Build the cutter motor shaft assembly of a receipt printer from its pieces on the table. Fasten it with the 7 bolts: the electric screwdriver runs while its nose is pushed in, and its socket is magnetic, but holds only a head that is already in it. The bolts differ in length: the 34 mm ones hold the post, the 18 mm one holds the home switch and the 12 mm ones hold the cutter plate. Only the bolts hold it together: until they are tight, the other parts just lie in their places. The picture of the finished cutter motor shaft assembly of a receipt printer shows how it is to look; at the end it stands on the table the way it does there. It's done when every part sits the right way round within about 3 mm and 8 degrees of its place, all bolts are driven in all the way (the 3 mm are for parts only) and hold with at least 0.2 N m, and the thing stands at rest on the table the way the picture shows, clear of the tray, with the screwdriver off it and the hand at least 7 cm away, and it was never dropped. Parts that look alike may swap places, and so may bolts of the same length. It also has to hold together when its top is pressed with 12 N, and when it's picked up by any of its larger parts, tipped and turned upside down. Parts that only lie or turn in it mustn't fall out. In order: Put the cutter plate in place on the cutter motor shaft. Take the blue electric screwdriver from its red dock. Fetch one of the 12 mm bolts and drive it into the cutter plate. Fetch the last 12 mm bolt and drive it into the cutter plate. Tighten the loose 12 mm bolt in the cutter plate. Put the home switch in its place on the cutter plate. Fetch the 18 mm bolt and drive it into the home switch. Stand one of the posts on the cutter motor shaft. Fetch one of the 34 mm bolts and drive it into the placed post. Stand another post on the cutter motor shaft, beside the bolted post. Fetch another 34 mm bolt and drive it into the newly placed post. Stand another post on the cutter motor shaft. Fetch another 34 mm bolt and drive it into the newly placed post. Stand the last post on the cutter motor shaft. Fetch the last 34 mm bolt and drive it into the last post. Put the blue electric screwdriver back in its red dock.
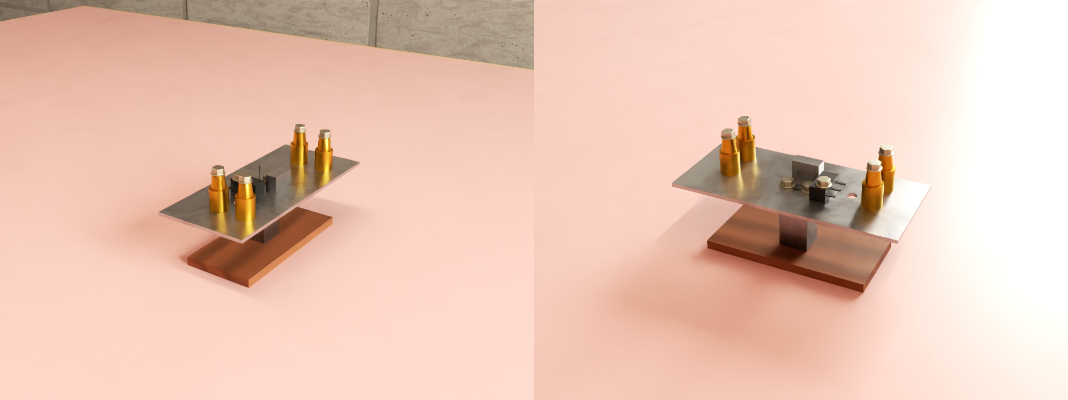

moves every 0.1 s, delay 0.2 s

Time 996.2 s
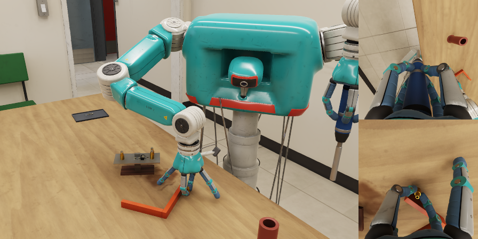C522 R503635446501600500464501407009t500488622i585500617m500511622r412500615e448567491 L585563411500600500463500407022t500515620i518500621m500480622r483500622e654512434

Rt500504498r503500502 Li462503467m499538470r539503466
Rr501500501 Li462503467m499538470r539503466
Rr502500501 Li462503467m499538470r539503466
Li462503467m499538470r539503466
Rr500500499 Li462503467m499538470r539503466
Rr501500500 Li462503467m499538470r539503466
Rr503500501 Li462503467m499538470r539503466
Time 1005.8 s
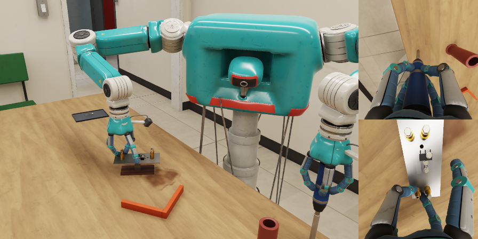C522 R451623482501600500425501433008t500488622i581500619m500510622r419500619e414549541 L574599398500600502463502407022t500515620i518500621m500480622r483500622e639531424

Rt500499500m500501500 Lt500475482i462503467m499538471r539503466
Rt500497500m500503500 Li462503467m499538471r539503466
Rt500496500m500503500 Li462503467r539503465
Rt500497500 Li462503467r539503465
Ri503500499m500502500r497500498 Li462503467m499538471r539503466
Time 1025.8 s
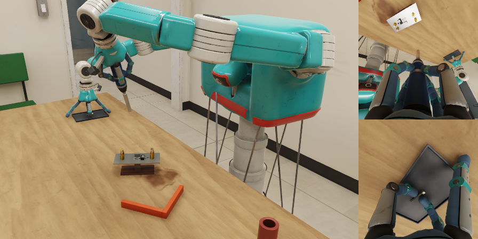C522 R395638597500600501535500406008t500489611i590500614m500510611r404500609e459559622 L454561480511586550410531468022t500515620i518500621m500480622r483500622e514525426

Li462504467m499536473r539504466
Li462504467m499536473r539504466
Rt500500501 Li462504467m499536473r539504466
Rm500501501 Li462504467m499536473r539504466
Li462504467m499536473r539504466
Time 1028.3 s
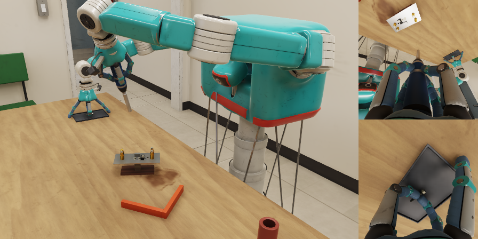C522 R395637597501600501535500406000t500495610i588500615m500506610r414500616e459559622 L453561480511586550410531468022t500515620i518500621m500480622r483500622e514525426

R500492500t500505497i494500503m500493495 Li462504467m499536473r539504466
Ri494500503m500492495 Li462504467m499536473r539504466
R501497501i495500503m500492494r504500502 Li462504467m499536473r539504465
Rr504500502 Li462504467m499536473r539504465
Rt500505496i496500502r505500502 Li462504467m499536473r539504465
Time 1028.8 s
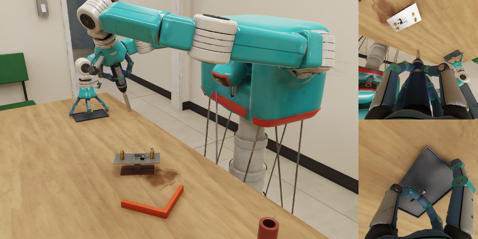C522 R395634597500600501535500406000t500495611i581500619m500506611r419500619e459557623 L453561480511586550410531468022t500515620i518500621m500480622r483500622e514525426

Li462504467m499536473r539504466
R501499500 Li462504467m499536473r539504465
Ri498500501 Li462504467m499536473r539504465
Li462504467m499536473r539504465
Li462504467m499536473r539504465
Li462504467m499536473r539504465
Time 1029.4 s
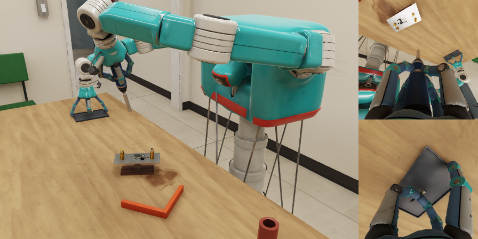C522 R395634597500600501535500406000t500495611i576500622m500506611r424500621e459557623 L453561480511586550410531468022t500515620i518500621m500480622r483500622e514525426

Li462504466m499536473r539504465
Li462504466m499536473r539504465
Li462504466m499536473r539504465
Li462504467m499536473r539504465
Li462504467m499536473r539504465
Li462504466m499536473r539504465
Li462505466m499536473r539504465
Li462505466m499536473r539504465
Li462505466m499536473r539504465
Li462505466m499536473r539504465
Li462505466m499536473r539504465
Li462505466m499536473r539504465
Li462505466m499536473r539504465
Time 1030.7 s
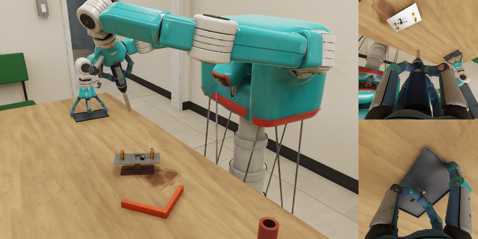C522 R395634597500600501535500406000t500495611i575500622m500506611r424500621e459557623 L453561480511586550410531468022t500515620i518500621m500480622r483500622e514525426

Li462505466m499536473r539505465
Li462505466m499536473r539505465
Li462505466m499536473r539505465
Li462505466m499536473r539505465
Li462505466m499536473r539505465
Li462505466m499536473r539505465
Li462505466m499536473r539505465
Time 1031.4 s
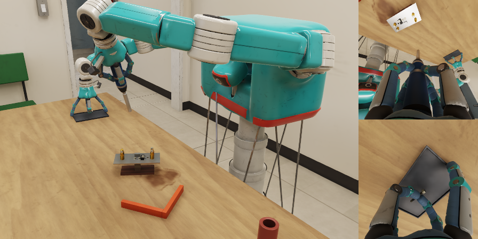C522 R395634597500600501535500406000t500495611i575500622m500506611r424500621e459557623 L453561480511586550410531468022t500515620i518500621m500480622r483500622e514525426

Li462505466m499536473r539505465
Li462505466m499536473r539505465
Li462505466m499536473r539505465
Li462505466m499536473r539505465
Li462505466m499536473r539505465
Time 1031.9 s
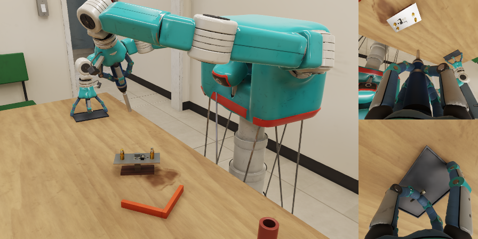C522 R395634597500600501535500406000t500495611i575500622m500506611r424500621e459557623 L453561480511586550410531468022t500515620i518500621m500480622r483500622e514525426

Li462505466m499536473r539505465
Li462505466m499536473r539505465
Li462505466m499536473r539505465
Li462505466m499536473r539505465
Li462505466m499536473r539505465
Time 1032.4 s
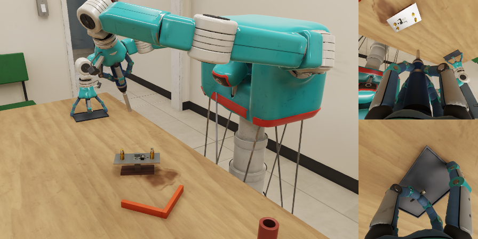C522 R395634597500600501535500406000t500495611i575500622m500506611r424500621e459557623 L453561480511586550410531468022t500515620i518500621m500480622r483500622e514525426

Rt500504497 Li462505466m499536473r539505465
Li462505466m499536473r539505465
Rm500492494 Li462505466m499536473r539505465
Li462505466m499536473r539505465
Li462505466m499536473r539505465
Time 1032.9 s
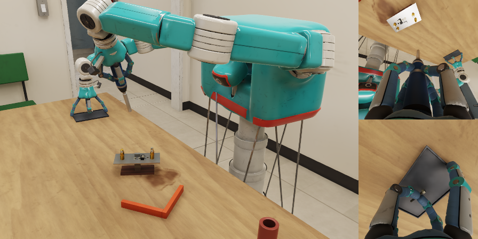C522 R395634597500600501535500406000t500495611i575500622m500506611r424500621e459557623 L453561480511586550410531468022t500515620i518500621m500480622r483500622e514525426

Li462505466m499536473r539505465
R501498500 Li462505466m499536473r539505465
R504497497499503500500 Li462505466m499536473r539505465
R507496492497507500500 Li462505466m499536473r539505465
R513494485494512501500e505493510 Li462505466m499536473r539505465
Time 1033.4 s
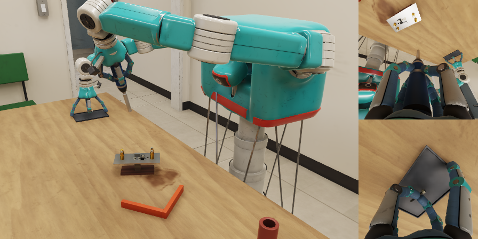C522 R395634597501600500534500406000t500495611i575500622m500506611r424500621e459557623 L453561480511586550410531468022t500515620i518500621m500480622r483500622e514525426

R518493480492517501500 Li462505466m499536473r539505465
R520491477491520500500 Li462505466m499536473r539505465
R521492475490521499500 Li462505466m499536473r539505465
R521491474489522498500 Li462505466m499536473r539505465
R523490474489522497500 Li462505466m499536473r539505465
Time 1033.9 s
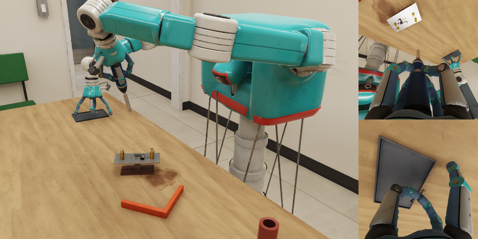C522 R403631587498599488506488401000t500495611i575500622m500506611r424500621e463554629 L454561480511586550410531468022t500515620i518500621m500480622r483500622e514524426

R523490474489522496500 Li462505466m499536473r539505465
R522491474489522496500 L501497500i462505466m499536473r539505465
R521492473489521495500e505495508 Li462505466m499536473r539505465
R520491473488521494500 Li462505466m499536473r539505465
R520491473488521493500 Li462505466m499536473r539505465
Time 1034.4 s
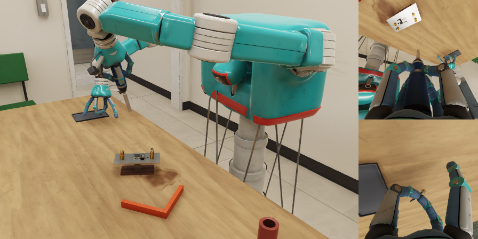C522 R415627572495595470465470411000t500495611i575500622m500506611r424500621e467552636 L453561480511586550410531468022t500515620i518500621m500480622r483500622e514524426

R521491473488521493500 Li462505466m499536473r539505465
R521491474488520492500 Li462505466m499536473r539505465
R521491474488519491500 Li462505466m499536473r539505465
R521491474488519490500 Li462505466m499536473r539505465
R523490474488519490500 Li462505466m499536473r539505465
